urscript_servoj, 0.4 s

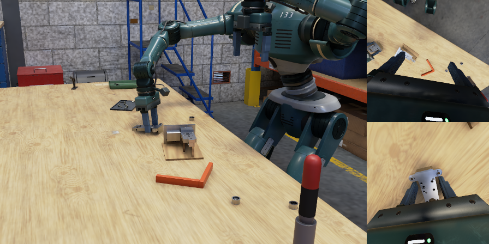R joints 82 32 -105 75 -83 69 -84, 521 -178 779, -8 11 -99, 82 57 0, 54. L joints 105 45 -78 113 -71 106 -108, 381 170 1079, 0 0 -100, 0 100 0, 110. Torso joints 357. Base. Camera 1233 1078 1267, -53 -79 -31, -83 56 1
servoj([1.4302, 0.5669, -1.8283, 1.3005, -1.4548, 1.2050, -1.4706]) # right
rq_move(131) # right
servoj([1.8328, 0.7899, -1.3584, 1.9731, -1.2333, 1.8558, -1.8879]) # left
rq_move(0) # left
set_torso([0.357])
set_base([0.000, 0.000, 0.0000])

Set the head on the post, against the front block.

servoj([1.4326, 0.5635, -1.8308, 1.3010, -1.4593, 1.2063, -1.4650]) # right
rq_move(223) # right
set_base([0.000, 0.000, -0.0001])
